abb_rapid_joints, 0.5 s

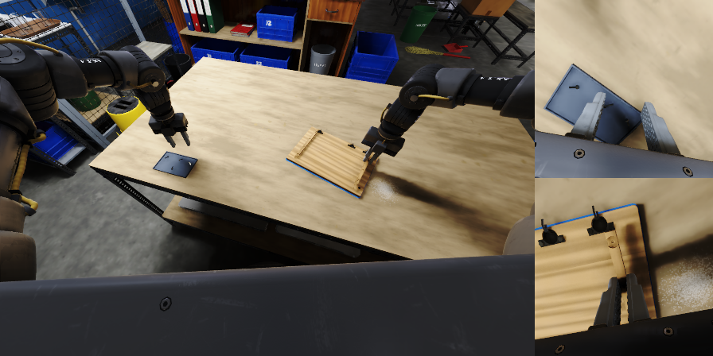R joints 100 48 -118 93 -69 6 -8, 528 -408 49, 0 0 -100, -61 -79 0, 9. L joints 100 25 -125 67 -65 20 -40, 634 314 64, -1 0 -100, 10 -99 0, 46. Torso joints 656. Base. Camera 120 -4 578, 54 -3 -84, -5 -100 0
T_ROB_R: MoveAbsJ [100.1,48.4,-118.2,93.0,-69.1,5.7,-8.2], vmax, fine, tool0;
T_ROB_R: g_MoveTo 9.3;
T_ROB_L: MoveAbsJ [100.3,24.7,-124.8,67.1,-65.0,20.4,-40.1], vmax, fine, tool0;
T_ROB_L: g_MoveTo 46.3;
Set_torso [655.7];
Set_base [0.0,0.0,0.0];

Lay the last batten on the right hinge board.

T_ROB_R: MoveAbsJ [101.9,46.8,-117.7,89.4,-71.2,8.4,-10.2], vmax, fine, tool0;
T_ROB_R: g_MoveTo 0.3;
T_ROB_L: MoveAbsJ [100.3,24.8,-124.8,67.2,-65.0,20.4,-40.0], vmax, fine, tool0;
